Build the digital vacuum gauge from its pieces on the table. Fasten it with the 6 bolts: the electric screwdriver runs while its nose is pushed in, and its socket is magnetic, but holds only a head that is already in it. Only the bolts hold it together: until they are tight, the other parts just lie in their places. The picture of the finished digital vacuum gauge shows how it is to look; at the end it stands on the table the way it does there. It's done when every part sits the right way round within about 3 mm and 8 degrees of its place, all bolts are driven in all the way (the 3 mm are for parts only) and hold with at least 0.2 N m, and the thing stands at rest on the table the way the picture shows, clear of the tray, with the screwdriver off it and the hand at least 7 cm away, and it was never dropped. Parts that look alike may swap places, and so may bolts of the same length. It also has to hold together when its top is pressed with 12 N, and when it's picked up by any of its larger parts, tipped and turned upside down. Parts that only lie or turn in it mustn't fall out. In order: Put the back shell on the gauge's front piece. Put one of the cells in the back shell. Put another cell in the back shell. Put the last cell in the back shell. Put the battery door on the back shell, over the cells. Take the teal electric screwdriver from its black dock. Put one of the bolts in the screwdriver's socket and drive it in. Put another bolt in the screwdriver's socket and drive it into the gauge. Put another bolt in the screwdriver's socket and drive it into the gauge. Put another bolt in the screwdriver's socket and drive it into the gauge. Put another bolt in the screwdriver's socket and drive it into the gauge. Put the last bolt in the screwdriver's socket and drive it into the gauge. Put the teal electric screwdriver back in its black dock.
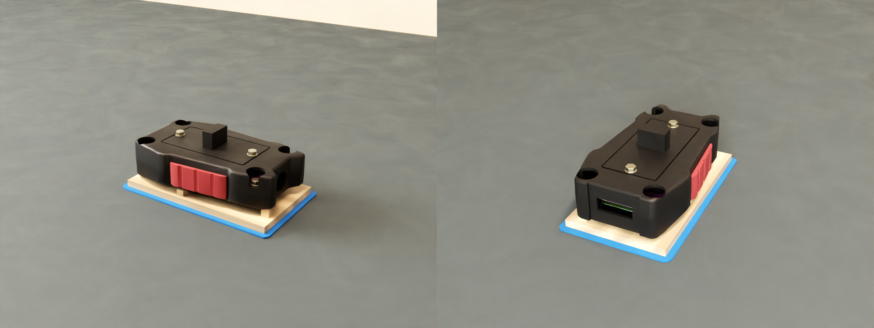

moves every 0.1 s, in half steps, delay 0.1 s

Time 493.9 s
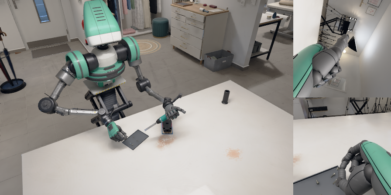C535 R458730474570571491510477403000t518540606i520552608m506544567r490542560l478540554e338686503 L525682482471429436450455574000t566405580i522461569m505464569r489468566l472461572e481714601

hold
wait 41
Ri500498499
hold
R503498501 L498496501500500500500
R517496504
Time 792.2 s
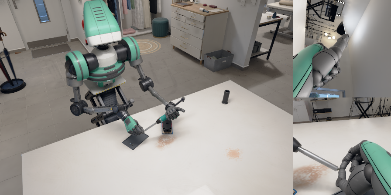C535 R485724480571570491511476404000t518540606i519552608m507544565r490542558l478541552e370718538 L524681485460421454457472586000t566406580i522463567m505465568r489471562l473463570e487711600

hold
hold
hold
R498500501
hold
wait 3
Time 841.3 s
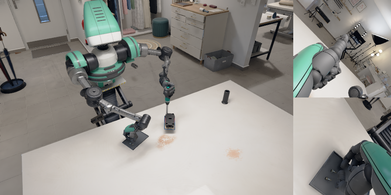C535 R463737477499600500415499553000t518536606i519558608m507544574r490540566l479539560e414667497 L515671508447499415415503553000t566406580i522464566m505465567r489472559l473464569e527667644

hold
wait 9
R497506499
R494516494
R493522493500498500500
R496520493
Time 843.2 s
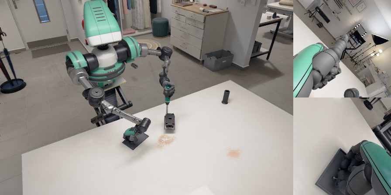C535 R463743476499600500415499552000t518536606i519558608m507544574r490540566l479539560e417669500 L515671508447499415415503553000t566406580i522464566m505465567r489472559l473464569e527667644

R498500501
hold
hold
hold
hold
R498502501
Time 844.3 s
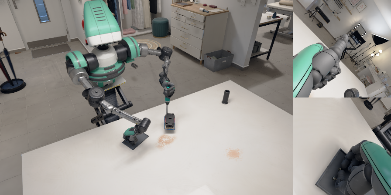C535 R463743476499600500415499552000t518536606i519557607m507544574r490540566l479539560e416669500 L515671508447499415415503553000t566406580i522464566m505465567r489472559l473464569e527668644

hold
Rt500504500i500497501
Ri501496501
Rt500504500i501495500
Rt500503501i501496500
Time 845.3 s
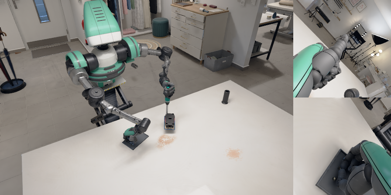C535 R462743476499600500415499552000t518540606i519553607m507544572r490540564l479539557e416669499 L515671508447499415415503553000t566406580i522464566m505465567r489472559l473464569e527668644

Rm500500497r500500497l501500497
Rt500505498m500500497r500500497l500500498
Rt500502499i500497499m500500497r500500497l500500498
Rm500500497r500501498
Rl500501499
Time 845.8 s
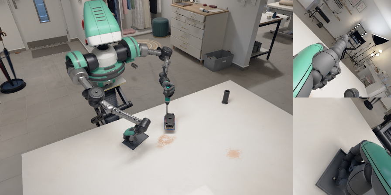C535 R462743476499600500415499552000t518540605i519553607m507544567r490540560l479540554e416669499 L515671508447499415415503553000t566406580i522464566m505465567r489472559l473464569e527668644

Rr500502499
Rr500501500
Rl500500501
Rm500500501
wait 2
R500500500
R500492500m500500499
R500484500r500500499l500501499
R499478498m500500498r500501499
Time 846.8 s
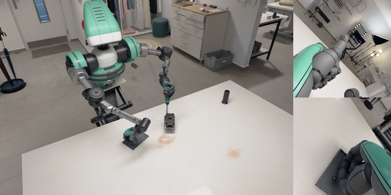C535 R463742476499600500415499552000t518540605i519553607m507544567r490541559l479540554e416669499 L515671508447499415415503553000t566406580i522464566m505465567r489472559l473464569e527668644

R497480499t500502499i500498499
R497488499
Rm499500501
Ri500499499r500499501l501499501
Rt500501500
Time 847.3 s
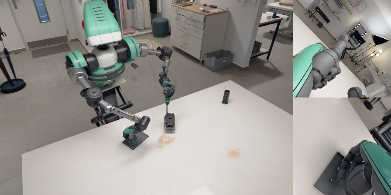C535 R462739475499600500415499552000t518540605i519553607m506544566r490542558l478541553e415668497 L515671508447499415415503553000t566406580i522464566m505465567r489472559l473464569e527668644

Rm500500501
hold
Rm500500501
Rm500500501r500500501
Rl500500501
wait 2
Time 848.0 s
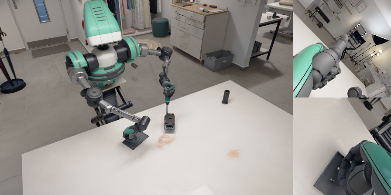C535 R462739476499600500415499552000t518540606i519553607m506544568r490541560l479540555e415668497 L515671508447499415415503553000t566406580i522464566m505465567r489472559l473464569e527668644

hold
hold
Rm500500501
hold
hold
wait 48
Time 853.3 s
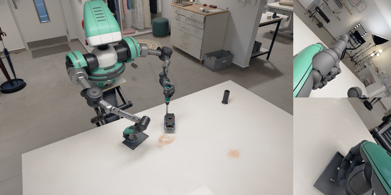C535 R462739476499600500415499552000t518540606i519553607m506544568r490541560l479540555e415668497 L515671508447499415415503553000t566406580i522464566m505465567r489472559l473464569e527668644

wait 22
Ri500499500
hold
hold
Rt500502499i500498499
hold
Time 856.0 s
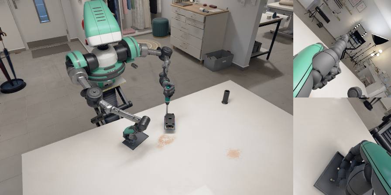C535 R462739476499600500415499552000t518540606i519553608m506544568r490541560l479540555e415668497 L515671508447499415415503553000t566406580i522464566m505465567r489472559l473464569e527668644

hold
hold
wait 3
L498502501
L498508501
L498510501
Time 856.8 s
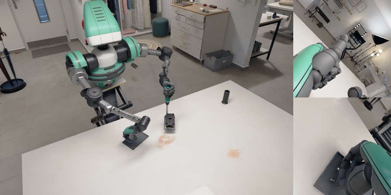C535 R462739476499600500415499552000t518540606i519553608m506544568r490541560l479540555e415668497 L515672508447499415415503553000t566406580i522464566m505465567r489472559l473464569e527668644

L499510503
L499510503
L498512501
L498512501
L500512500
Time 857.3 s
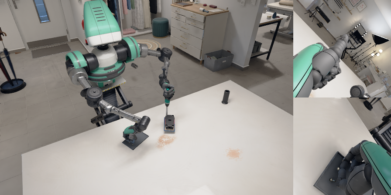C535 R462739476499600500415499552000t518540606i519553608m506544568r490541560l479540555e415668497 L514675508447499415415503553000t566406580i522464566m505465567r489472559l473464569e526670644

L501510502
L500510500
L498510501
L499510503
L499510503
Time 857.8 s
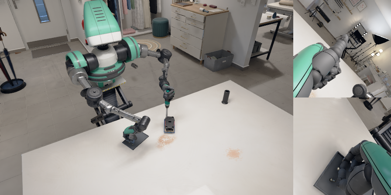C535 R462739476499600500415499552000t518540606i519553608m506544568r490541560l479540555e415668497 L515678508447499415415503553000t566406580i522464566m505465567r489472559l473464569e525673644

L499508503
L499508503
L499506503
L499504503
L500506500
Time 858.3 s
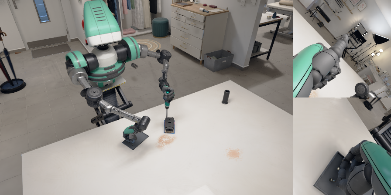C535 R462739476499600500415499552000t518540606i519553608m506544568r490541560l479540555e415668497 L514680508447500415415503553000t566406580i522464566m505465567r489472559l473464569e524674644

L500506500
L501506502l500500498
L499504503
L498504501
L498502501
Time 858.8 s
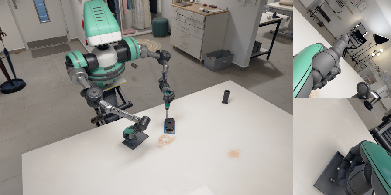C535 R462739476499600500415499552000t518540606i519553608m506544568r490541560l479540555e415668497 L515682508447500415415503553000t566406580i522464566m505465567r489472559l473464569e524676644

hold
hold
hold
hold
hold
hold
hold
hold
hold
L498498501501500497500
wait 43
Rt501501500
hold
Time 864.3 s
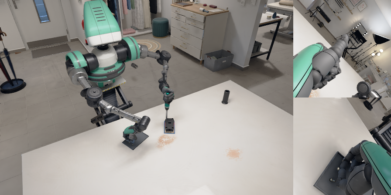C535 R462739476499600500415499552000t518540606i519553608m506544568r490541560l479540555e415668497 L514682508447500415415503553000t566406580i522464566m505465567r489472559l473464569e523676644

hold
hold
hold
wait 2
Rt500502499
hold
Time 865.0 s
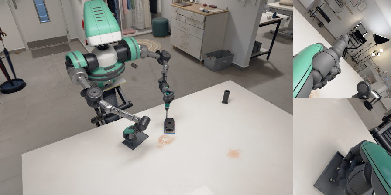C535 R462739476499600500415499552000t518540606i519553608m506544568r490541560l479540555e415668497 L514682508447500415415503553000t566406580i522464566m505465567r489472559l473464569e523676644

hold
hold
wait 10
Rt499501499
hold
hold
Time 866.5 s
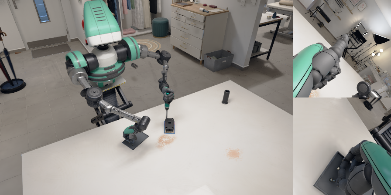C535 R462739476499600500415499552000t518540606i519553608m506544568r490541560l479540555e415668497 L514682508447500415415503553000t566406580i522464566m505465567r489472559l473464569e523676644

hold
hold
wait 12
Rt501502500
hold
hold
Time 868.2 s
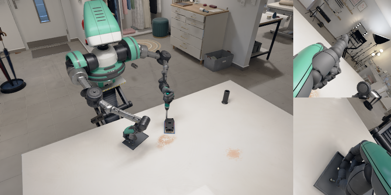C535 R462739476499600500415499552000t517540606i519553608m506544568r490541560l479540555e415668497 L514682508447500415415503553000t566406580i522464566m505465567r489472559l473464569e523676644

hold
Rt500501499
hold
hold
Rt500502499i501497499
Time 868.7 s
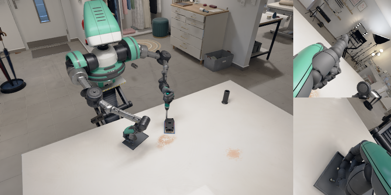C535 R462739476499600500415499552000t518540606i519553608m506544568r490541560l479540555e415668497 L514682508447500415415503553000t566406580i522464566m505465567r489472559l473464569e523676644

hold
hold
hold
hold
hold
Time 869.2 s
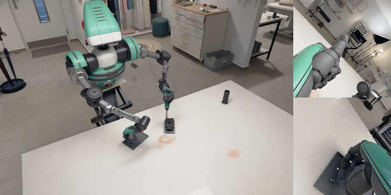C535 R462739476499600500415499552000t518540606i520552608m506544568r490541560l479540555e415668497 L514682508447500415415503553000t566406580i522464566m505465567r489472559l473464569e523676644

hold
hold
hold
hold
hold
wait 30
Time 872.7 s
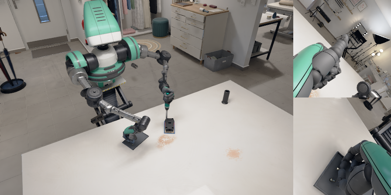C535 R462739476499600500415499552000t518540606i520552608m506544568r490541560l479540555e415668497 L514682508447500415415503553000t566406580i522464566m505465567r489472559l473464569e523676644

hold
hold
Rt501502499
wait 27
L501496502
L501494502
L501492502
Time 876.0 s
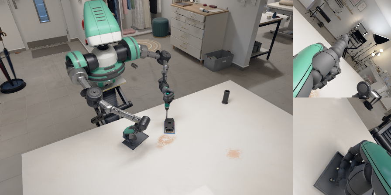C535 R462739476499600500415499552000t518540606i520552608m506544568r490541560l479540555e415668497 L514682508447500415415503553000t566406580i522464566m505465567r489472559l473464569e523676644

L501492502
hold
hold
hold
L498498501
hold
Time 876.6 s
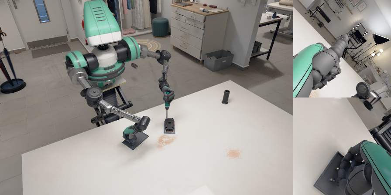C535 R462739476499600500415499552000t518540606i520552608m506544568r490541560l479540555e415668497 L515681508447500415415503553000t566406580i522464566m505465567r489472559l473464569e524675644

hold
L501498502
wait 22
Ri500498499
hold
hold
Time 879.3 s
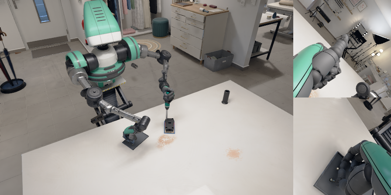C535 R462739476499600500415499552000t518540606i519552608m506544568r490541560l479540555e415668497 L515681508447500415415503553000t566406580i522464566m505465567r489472559l473464569e524675644

hold
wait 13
L500496500
L500494500
L500490500
Rt500502499 L498490501
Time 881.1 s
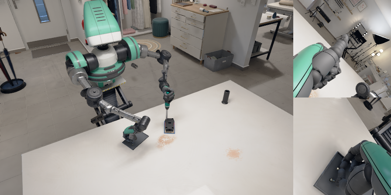C535 R462739476499600500415499552000t518540606i519552608m506544568r490541560l479540555e415668497 L515681508447500415415503553000t566406580i522464566m505465567r489472559l473464569e524674644

L498492501
L498494501
L501496502
hold
hold
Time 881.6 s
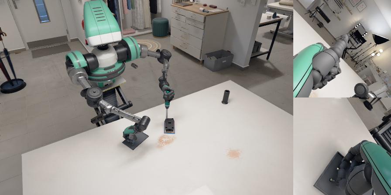C535 R462739476499600500415499552000t518540606i519552608m506544568r490541560l479540555e415668497 L515679508447500415415503553000t566406580i522464566m505465567r489472559l473464569e525674644

hold
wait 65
Rt499502498
hold
hold
hold
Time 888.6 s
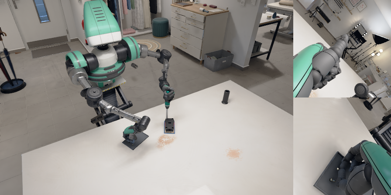C535 R462739476499600500415499552000t517540606i519552608m506544568r490541560l479540555e415668497 L515679508447500415415503553000t566406580i522464566m505465567r489472559l473464569e525674644

Rt501502499
hold
hold
hold
hold
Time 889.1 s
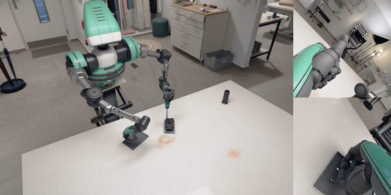C535 R462739476499600500415499552000t518539606i519552608m506544568r490541560l479540555e415668497 L515679508447500415415503553000t566406580i522464566m505465567r489472559l473464569e525674644

hold
Ri500498498
hold
hold
hold
hold
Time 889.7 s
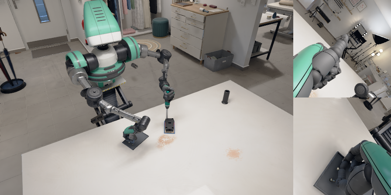C535 R462739476499600500415499552000t518539606i519552608m506544568r490541560l479540555e415668497 L515679508447500415415503553000t566406580i522464566m505465567r489472559l473464569e525674644

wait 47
R498496501500508500500 L498494501
R500494500500518500500 L501486502
R499494498500532500500 L501480502
R497494499500544500500 L499478503
R494492499500550500500 L505474504
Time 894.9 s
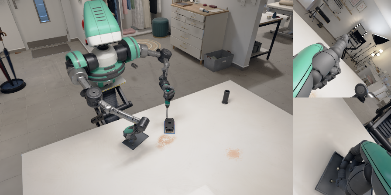C535 R462738475499600500427499569000t518539606i519552608m506544568r490541560l479540555e414668497 L515676508447500415415503553000t566406580i522464566m505465567r489472559l473464569e525671644

R496490498499552498500 L518470506
R496490498499554498500 L525470506
R496492498500554500500 L526472508
R498492497500552500500e461500482 L518478506
R498490497500552500500
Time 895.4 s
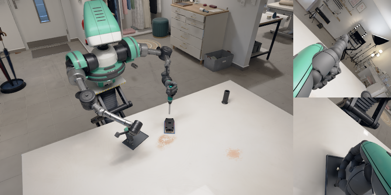C535 R462736475499600500466500594000t518539606i519552608m506544568r490541560l479540555e405670492 L520669509447500415415503553000t566406580i522464566m505465567r489472559l473464569e526666646

R496490498502554499500
R494492499502554499500
R496492498500554500500
R496490498499552498500i500498499
R496490498501552497500e437502485
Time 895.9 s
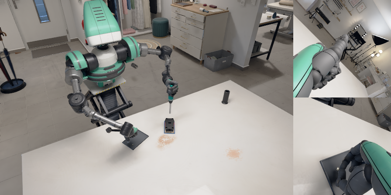C535 R461734474499600500514500599000t518539606i519552608m506544568r490541560l479540555e391672487 L520669509447500415415503553000t566406580i522464566m505465567r489472559l473464569e526666646

R496490498502554499500
R496492498500554500500
R497492499500552500500
R497492499499550498500
R496494500502548499500
